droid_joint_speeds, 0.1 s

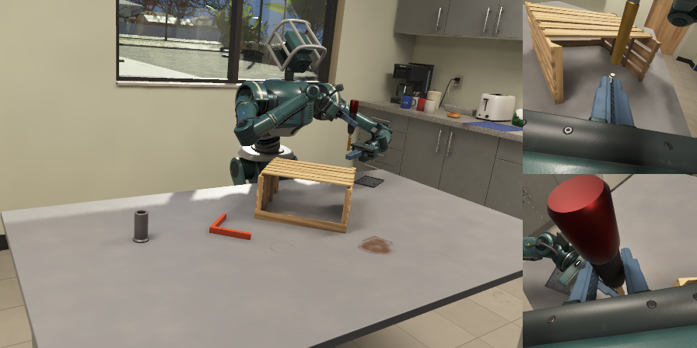R joints 70 32 -50 120 -119 69 27, 477 7 299, 54 68 -49, 78 -62 0, 29. L joints 55 47 -67 104 -46 32 -70, 469 16 160, 14 -97 -17, -99 -14 0, 2. Torso joints 303. Base. Camera 1801 -1319 589, -79 54 -28, 54 84 8

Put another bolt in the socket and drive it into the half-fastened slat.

[0.00, 0.00, 0.00, 0.00, 0.00, 0.00, 0.00, 1.00, 0.04, -0.03, -0.04, 0.02, -0.04, -0.05, 0.06, 1.00, 0.000, 0.000, 0.000, 0.00]
